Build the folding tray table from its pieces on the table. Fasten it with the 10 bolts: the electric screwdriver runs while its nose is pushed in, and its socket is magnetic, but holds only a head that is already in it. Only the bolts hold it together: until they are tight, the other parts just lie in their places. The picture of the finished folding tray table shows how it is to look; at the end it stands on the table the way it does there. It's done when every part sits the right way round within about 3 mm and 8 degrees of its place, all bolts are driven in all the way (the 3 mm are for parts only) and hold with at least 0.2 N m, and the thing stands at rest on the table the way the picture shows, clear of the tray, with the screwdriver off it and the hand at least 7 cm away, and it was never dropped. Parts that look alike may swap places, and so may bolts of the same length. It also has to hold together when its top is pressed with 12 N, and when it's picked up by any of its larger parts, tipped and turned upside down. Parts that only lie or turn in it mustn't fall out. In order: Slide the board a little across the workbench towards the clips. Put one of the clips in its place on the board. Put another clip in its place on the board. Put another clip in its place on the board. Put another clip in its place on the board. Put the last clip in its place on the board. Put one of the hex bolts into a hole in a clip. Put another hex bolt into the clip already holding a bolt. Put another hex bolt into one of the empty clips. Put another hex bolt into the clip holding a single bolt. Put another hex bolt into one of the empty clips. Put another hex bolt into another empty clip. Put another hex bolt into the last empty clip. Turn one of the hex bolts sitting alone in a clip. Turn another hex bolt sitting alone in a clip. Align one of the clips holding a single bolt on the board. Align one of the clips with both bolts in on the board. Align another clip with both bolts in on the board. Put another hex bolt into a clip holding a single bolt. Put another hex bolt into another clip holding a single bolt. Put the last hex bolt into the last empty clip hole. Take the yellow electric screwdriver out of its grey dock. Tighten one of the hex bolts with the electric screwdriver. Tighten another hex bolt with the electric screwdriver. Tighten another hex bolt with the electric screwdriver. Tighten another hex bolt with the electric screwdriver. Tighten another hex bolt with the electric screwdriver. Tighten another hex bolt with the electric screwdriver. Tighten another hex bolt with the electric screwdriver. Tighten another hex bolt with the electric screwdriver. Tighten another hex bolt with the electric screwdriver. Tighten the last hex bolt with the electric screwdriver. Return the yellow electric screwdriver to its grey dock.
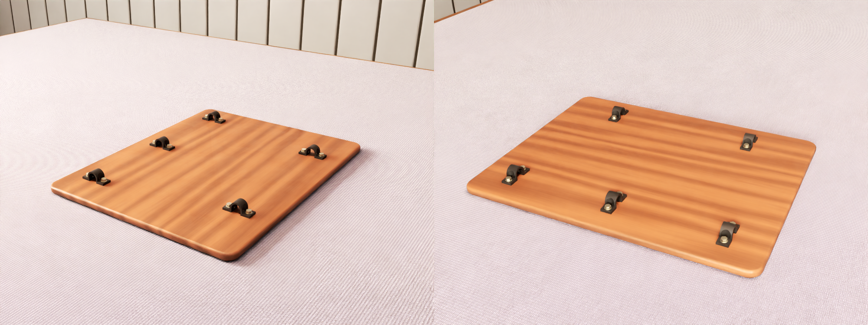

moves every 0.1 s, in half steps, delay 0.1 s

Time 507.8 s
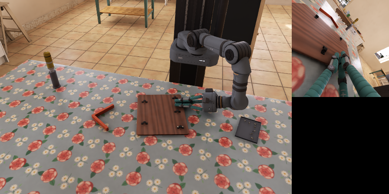C537 R540687482407523529477403506012e601614478

hold
hold
hold
hold
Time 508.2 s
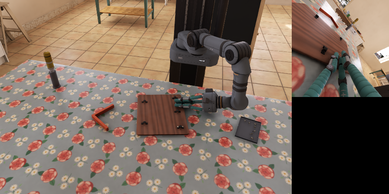C537 R540687482407523529477403506015e601614478

hold
hold
hold
hold
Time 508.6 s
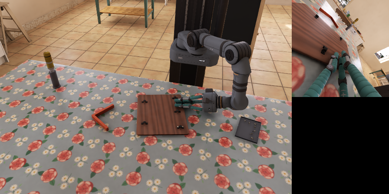C537 R540687482407523529477403506015e601614478

hold
hold
hold
hold
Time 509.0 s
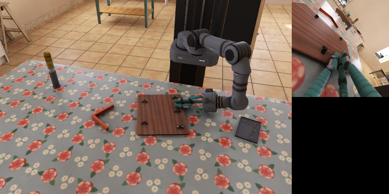C537 R540687482407523529477403506015e601614478

hold
R500498500
R503488499
R507476498497500497500
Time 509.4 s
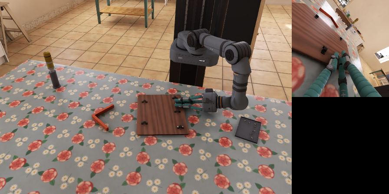C537 R540687482407523529477403506015e601613478

R511466497488502490500
R511464497481504481503
R507476498470508474500
R502490501464512468500
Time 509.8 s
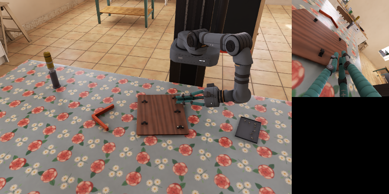C537 R543680482411536527468407516015e598596482

R499498504460516460500
R499502504457518457500
R497504503458522455500
R496504501461526452500
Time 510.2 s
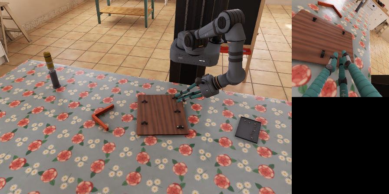C537 R542680482429568521446430547018e583575493

R496504501463528451500
R495506503467528452500
R494506505471528453500
R495506503475528454500
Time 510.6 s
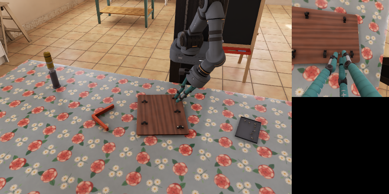C537 R541681483466593509441471575018e563562508

R496504501479524460500
R497504501485518468500
R499504502493512477500
R498504499497508484500
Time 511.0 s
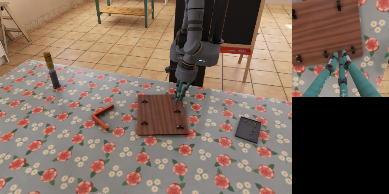C537 R541682484488599501447493585018e551559515

R499502497498504493500
hold
hold
hold
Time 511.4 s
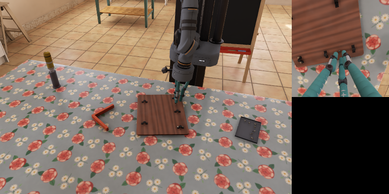C537 R541682484492600500449496586018e550559516

hold
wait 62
R500502500
R500510500
R499524497499500497500
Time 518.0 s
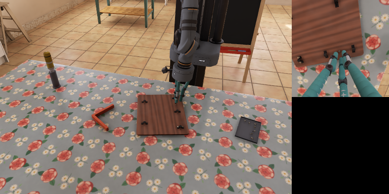C537 R541682484492600500449496586018e549559515

R497528495
R499518497
R501506498
hold
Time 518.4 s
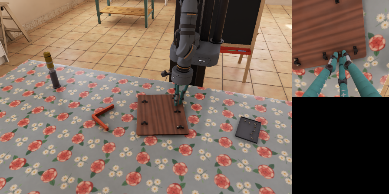C537 R541687483494600500449497586018e548561511

hold
hold
hold
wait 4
R500500500500500500490
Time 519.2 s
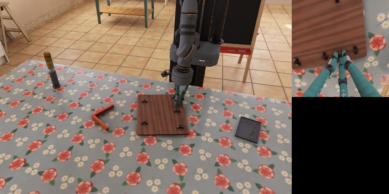C537 R541687483494600499449497586018e548561511

hold
hold
hold
hold
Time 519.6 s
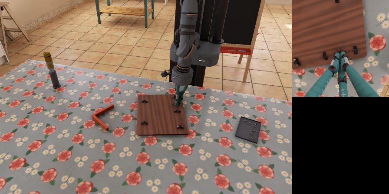C537 R541687483494600499449497586005e548561511

hold
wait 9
R500500500500500500513
hold
hold
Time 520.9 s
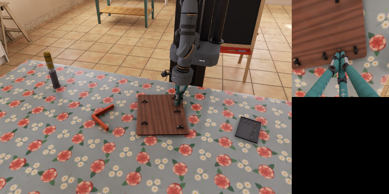C537 R541687483494600499449497586017e548561511

hold
hold
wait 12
R500496500
R501486503
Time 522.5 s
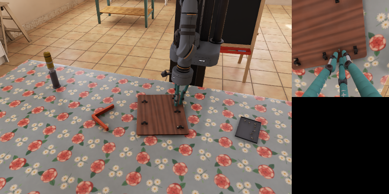C537 R541687483494600499449497586018e548561511

R501478503
R499478504
R497486501501500503500
R500494500
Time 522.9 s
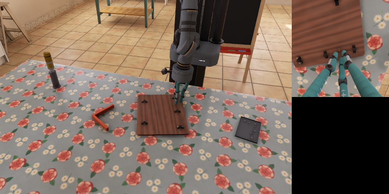C537 R540683484493600499449497586018e549559515

hold
R500500500
hold
hold
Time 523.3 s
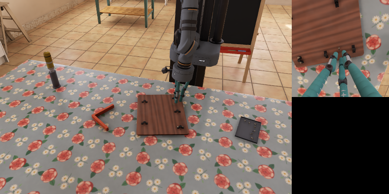C537 R541682483492600500449496586018e549559515

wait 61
R500496500
R500486500
R500478500
R500476500
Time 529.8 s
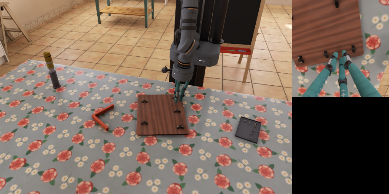C537 R541680484492600500449496586018e550558518

R498482499
hold
hold
hold
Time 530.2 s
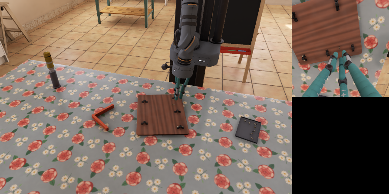C537 R540677483492600500449496586018e550557520

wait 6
B500501500
B500509500
B500523500
B500538500
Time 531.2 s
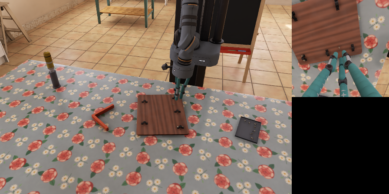C537 R542677483493600500450497586018e553557518

B500550500
B500555500
B500554500
R500500500 B500547500
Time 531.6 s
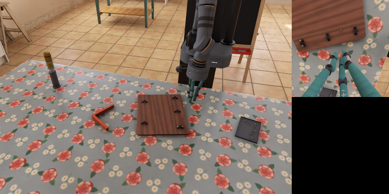C537 R566677475492600500449496586018e575557512

B500535500
B500519500
hold
hold
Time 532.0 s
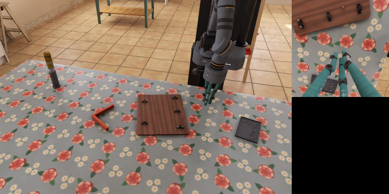C537 R576677472492600500449496586018e585557508

hold
hold
hold
hold
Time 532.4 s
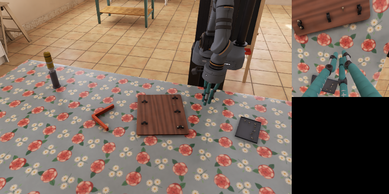C537 R575677472492600500450496586018e584557509

hold
hold
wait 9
R500500500500500500496
R498500499500508500500
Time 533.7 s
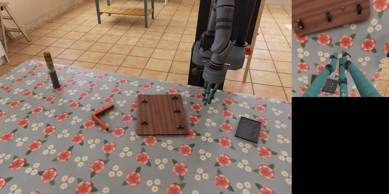C537 R575677472492600500450496587015e584557509

R494500500498520499500
R491500501498532499500
R489500503498542499500
R486502504496552499500
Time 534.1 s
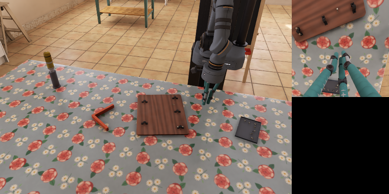C537 R573677473493600500470498595014e584557508

R486504506496562501500
R483502507496568501500
R482502505496570499500
R480502504494570498500
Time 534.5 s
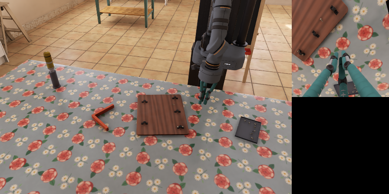C537 R569678474494600500525501597014e582557508

R480504504496570501500
R481504507496570501500
R482502505496570499500
R479500506496572499500
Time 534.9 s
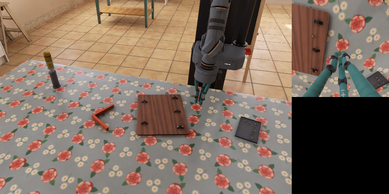C537 R565679475495600500571504570014e581557508

R481500507496572499500
R483502507496570499500
R482502505498570499500
R479502502497570501500
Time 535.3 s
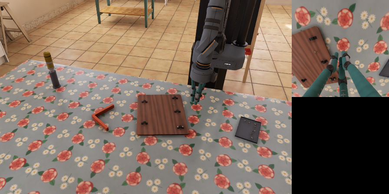C537 R561679476495600500595504531014e579558508

R481500500497570501500
R482500503496570499500
R481502507496572499500
R481502507498572499500
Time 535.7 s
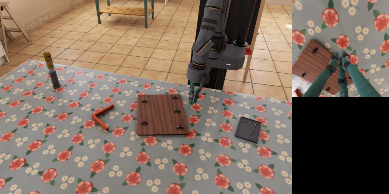C537 R557679477496600500597504478014e578558508

R484502505498570499500
R484502505497570501500
R480502504497570501500
R480502504498570499500
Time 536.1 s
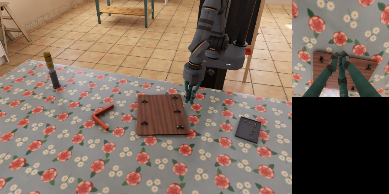C537 R553679478496600500573503431014e577559507

R480502504498570499500
R480502504498572499500
R484502505498572499500
R484500505498570499500
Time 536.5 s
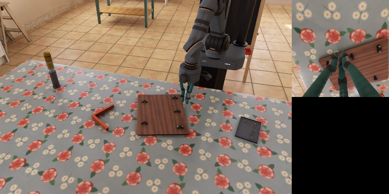C537 R549680479498600500527501404014e574560507

R482500505497570501500
R479502506498570499500
R479504506498570499500
R480502504500570500500
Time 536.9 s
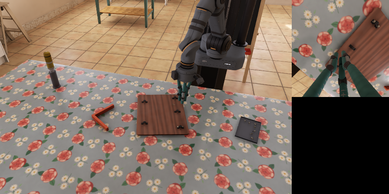C537 R544681480498600500468500405014e572561507

R484500505500570500500
R484500505500572500500
R481502507498572499500
R482504505498570499500
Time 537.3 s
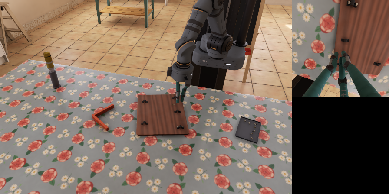C537 R541681481499600500429499430014e571562507

R484504505500570500500
R484502503500570500500
R484502505500568500500
R484502503500558500500
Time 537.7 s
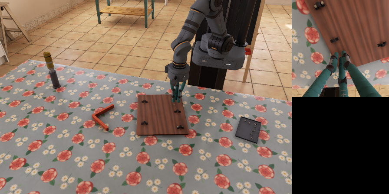C537 R537681482500600500402500481014e569564507

R488500505500544500500
R491500503500534500500
R491500501500530500500
R496500501500520500500
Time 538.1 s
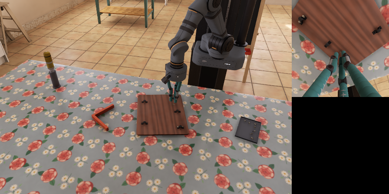C537 R535681483500600500400500504014e567565507

hold
R500500500
hold
hold
hold
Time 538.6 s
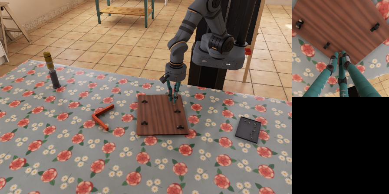C537 R535681483500600500400500507014e568565507

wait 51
R500502500
R496512501
R492532500502500501500
R491542501502498501500
R494530500
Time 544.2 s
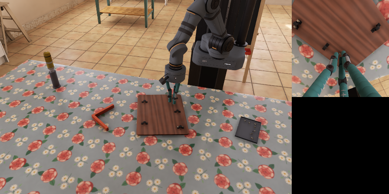C537 R534687483500600501400500507014e564568505

hold
R500500500
hold
hold
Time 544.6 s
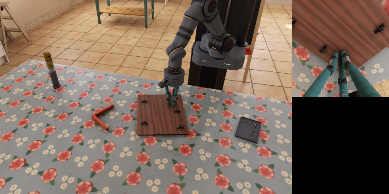C537 R533688483500600501400499507014e563568504

hold
hold
hold
hold
hold
